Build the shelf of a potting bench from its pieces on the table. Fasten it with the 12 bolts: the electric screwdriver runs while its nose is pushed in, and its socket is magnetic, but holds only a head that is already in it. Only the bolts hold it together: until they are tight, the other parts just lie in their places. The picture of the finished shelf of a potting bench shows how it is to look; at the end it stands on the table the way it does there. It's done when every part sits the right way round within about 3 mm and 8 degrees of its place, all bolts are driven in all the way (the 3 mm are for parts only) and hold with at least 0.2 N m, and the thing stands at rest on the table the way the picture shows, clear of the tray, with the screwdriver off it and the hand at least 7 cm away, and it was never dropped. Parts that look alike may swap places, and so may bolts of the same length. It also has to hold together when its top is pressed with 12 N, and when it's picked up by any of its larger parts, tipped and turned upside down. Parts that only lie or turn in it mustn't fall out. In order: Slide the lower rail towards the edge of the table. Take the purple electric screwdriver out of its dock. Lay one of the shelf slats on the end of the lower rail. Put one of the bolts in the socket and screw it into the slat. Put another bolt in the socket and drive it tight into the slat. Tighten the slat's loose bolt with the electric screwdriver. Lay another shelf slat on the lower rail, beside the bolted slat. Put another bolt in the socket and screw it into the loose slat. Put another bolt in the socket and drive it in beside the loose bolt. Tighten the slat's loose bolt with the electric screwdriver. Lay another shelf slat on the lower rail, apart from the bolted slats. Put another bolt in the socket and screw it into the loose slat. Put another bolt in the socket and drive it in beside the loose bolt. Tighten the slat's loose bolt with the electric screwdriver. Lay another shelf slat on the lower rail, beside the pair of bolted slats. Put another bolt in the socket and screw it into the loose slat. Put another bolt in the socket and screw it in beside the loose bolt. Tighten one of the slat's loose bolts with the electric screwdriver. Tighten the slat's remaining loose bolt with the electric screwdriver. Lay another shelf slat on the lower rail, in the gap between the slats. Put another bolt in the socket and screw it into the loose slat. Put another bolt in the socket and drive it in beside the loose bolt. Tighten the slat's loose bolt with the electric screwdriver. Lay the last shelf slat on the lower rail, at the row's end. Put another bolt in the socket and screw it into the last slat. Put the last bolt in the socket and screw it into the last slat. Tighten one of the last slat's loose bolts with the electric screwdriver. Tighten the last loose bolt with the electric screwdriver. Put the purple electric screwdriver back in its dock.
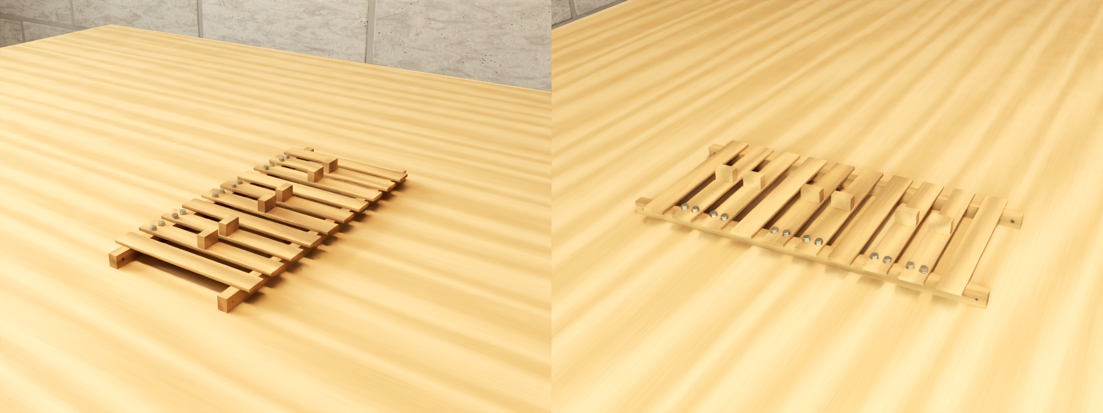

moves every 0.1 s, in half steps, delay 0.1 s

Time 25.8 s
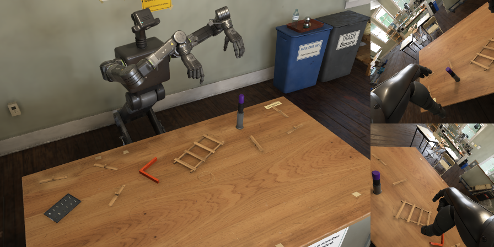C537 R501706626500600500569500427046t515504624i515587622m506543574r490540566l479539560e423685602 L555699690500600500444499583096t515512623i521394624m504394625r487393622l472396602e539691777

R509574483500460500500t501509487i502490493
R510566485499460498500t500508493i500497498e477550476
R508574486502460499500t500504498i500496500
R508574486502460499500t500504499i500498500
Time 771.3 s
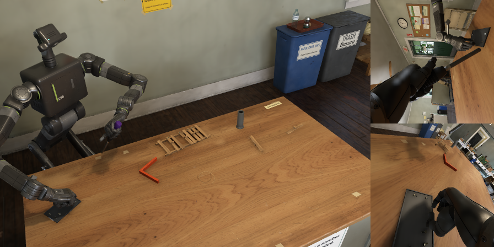C537 R342800503500600501582499557003t517534606i518560608m507544574r490540566l479539560e263732528 L405740547531557424575535557000t565404579i521470574m505473563r489475560l471455574e418733672

R463500473500492500500
R482498489
hold
R499496503
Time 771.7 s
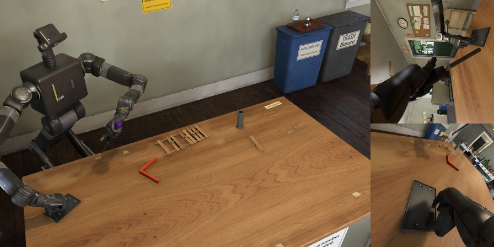C537 R336801498501600501579499561003t517534606i518560608m507544574r490540566l479539560e262732528 L405741547531557424575535557000t565404579i521470574m505473563r489475560l471455574e418733672

hold
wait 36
R508498498
R518498494500498500500e528500496
R524498490
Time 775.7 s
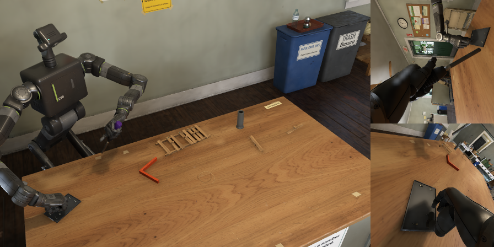C537 R336801497500600501580499561003t517534606i518560608m507544574r490540566l479539560e263732528 L405741547531557424575535557000t565404579i521470574m505473563r489475560l471455574e418733672

R526496489
R517498493498498501500
hold
hold
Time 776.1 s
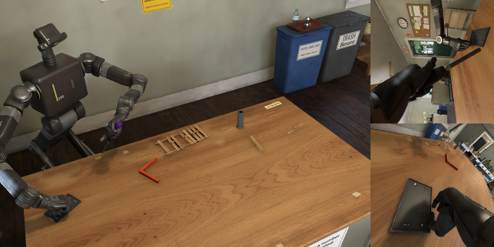C537 R341801495500600501579499562003t517534606i518560608m507544574r490540566l479539560e269733527 L406741547531557424575535557000t565404579i521470574m505473563r489475560l471455574e418733672

hold
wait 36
R497500502
R489504504
R480510505
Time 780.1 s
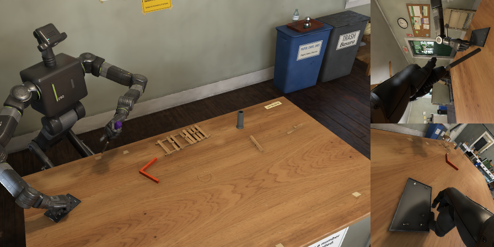C537 R340801495500600501578500562003t517534606i518560608m507544574r490540566l479539560e269733527 L405741547531557424575535557000t565404579i521470574m505473563r489475560l471455574e418733672

R475512505
R477512504
R484512505
R491512505500498500500
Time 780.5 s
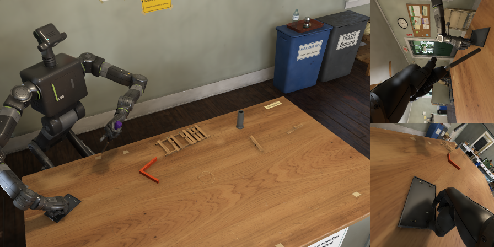C537 R336804495500600501579500562003t517534606i518560608m507544574r490540566l479539560e266733528 L405741547531557424575535557000t565404579i521470574m505473563r489475560l471455574e418733672

R498512504
R499510503
hold
hold
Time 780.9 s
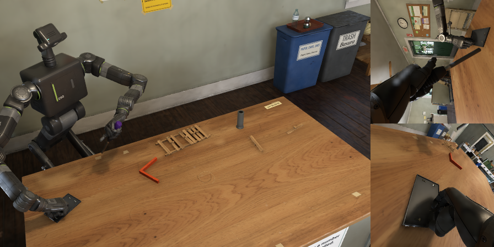C537 R335806496500600501578499563003t517534606i518560608m507544574r490540566l479539560e267735528 L405741547531557424575535557000t565404579i521470574m505473563r489475560l471455574e418733672

Rt500502500i500498500
Rt500504500i500495500
Rt500504500
Rt500503500i500496501
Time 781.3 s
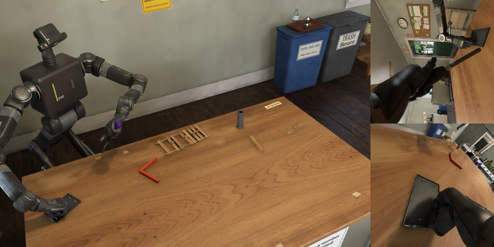C537 R335807496500600501578499563000t517536606i518557607m507544574r490540566l479539560e267735528 L405741547531557424575535557000t565404579i521470574m505473563r489475560l471455574e418733672

Rt500502500i500496501
Ri500496500
Rt500502500i500501500
R498494501t500504500
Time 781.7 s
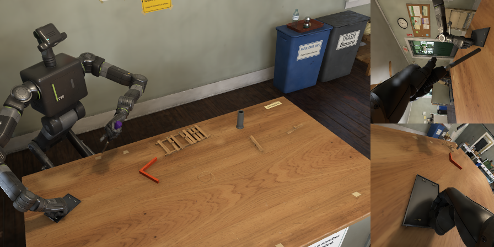C537 R335806496500600501578499563000t518538606i519553608m507544574r490540566l479539560e267735528 L405741547531557424575535557000t565404579i521470574m505473563r489475560l471455574e418733672

R499484503t500504500
R501476502t500501499i500498500
R499470503t501506495i502491495m500500498r500500498l500501498
R499472503t502512491i503485491m500500497r500500497l501500497
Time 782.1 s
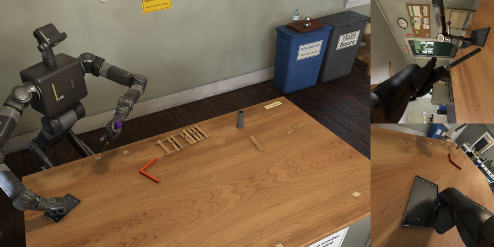C537 R335804495500600501578500562000t517541606i519554608m507544574r490540566l479539560e266734528 L405741547531557424575535557000t565404579i521470574m505473563r489475560l471455574e418733672

R498476504t502515490i503485490m500500497r500500497l501500497
R497484502m500500497r500500497l501500497
Rm500500497r500500497
Rt503515490i503486491m500500497r500500497l500500498
